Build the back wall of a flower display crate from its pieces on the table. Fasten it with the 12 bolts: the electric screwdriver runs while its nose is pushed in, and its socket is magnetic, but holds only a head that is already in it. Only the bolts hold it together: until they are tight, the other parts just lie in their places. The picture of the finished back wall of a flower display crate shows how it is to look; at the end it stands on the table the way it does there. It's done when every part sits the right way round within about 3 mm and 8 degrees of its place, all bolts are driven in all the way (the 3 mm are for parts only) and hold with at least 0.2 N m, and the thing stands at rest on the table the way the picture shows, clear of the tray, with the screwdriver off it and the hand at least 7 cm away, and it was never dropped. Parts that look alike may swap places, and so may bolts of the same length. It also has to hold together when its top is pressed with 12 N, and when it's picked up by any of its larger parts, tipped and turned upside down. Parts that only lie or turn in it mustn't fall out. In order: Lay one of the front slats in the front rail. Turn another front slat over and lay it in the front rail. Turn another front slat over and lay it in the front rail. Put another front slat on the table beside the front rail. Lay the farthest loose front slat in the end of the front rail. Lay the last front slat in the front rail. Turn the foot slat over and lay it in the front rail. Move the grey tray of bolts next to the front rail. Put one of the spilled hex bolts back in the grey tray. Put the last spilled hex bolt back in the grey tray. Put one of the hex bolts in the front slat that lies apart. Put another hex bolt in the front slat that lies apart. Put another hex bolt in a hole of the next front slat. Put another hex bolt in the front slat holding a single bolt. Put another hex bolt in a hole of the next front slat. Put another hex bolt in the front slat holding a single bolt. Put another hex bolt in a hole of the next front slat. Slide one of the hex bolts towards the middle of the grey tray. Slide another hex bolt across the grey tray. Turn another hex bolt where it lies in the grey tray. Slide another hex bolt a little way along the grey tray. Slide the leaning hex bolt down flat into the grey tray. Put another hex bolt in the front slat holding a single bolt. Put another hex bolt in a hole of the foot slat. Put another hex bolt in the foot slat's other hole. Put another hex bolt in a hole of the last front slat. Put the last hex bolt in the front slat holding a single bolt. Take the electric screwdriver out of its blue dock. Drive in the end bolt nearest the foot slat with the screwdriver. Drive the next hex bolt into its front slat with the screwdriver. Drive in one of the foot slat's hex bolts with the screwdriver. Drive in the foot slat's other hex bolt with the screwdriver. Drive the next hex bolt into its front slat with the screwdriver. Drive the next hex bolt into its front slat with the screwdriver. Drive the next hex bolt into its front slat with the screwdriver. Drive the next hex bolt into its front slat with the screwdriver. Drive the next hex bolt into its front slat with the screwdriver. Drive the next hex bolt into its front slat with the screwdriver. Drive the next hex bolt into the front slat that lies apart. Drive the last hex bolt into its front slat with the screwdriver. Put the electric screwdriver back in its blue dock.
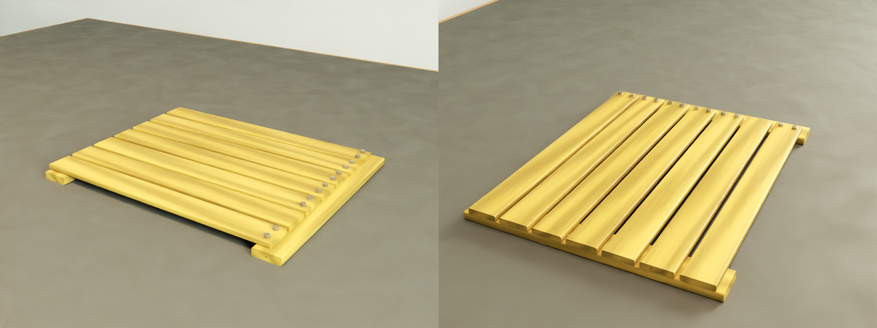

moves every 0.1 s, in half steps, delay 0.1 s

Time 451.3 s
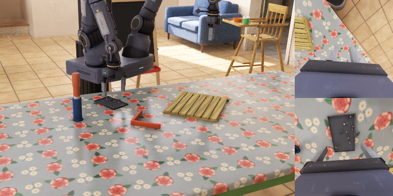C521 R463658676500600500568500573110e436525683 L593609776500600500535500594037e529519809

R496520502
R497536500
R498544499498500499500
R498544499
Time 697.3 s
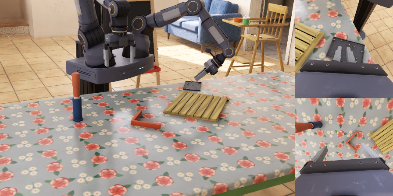C521 R473609636501600500587500549110e423522690 L570661748424565500500499600016e568566777

L495518516500500510500
L498514506
L500510503
hold
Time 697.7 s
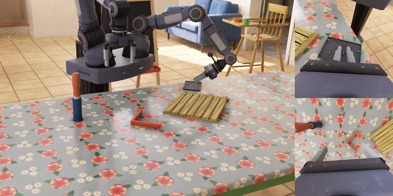C521 R473609636501600500587500549110e423522690 L569665752418557501500500600016e571573778

hold
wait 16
L499500502500502500497
L499504502500504500500
L499508502500506500507
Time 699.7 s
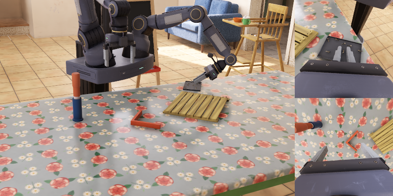C521 R473609636501600500587500549110e423522690 L570665752418557501501499600016e572574777

L500510500
L500510500500504500514
L499508502
L499506502
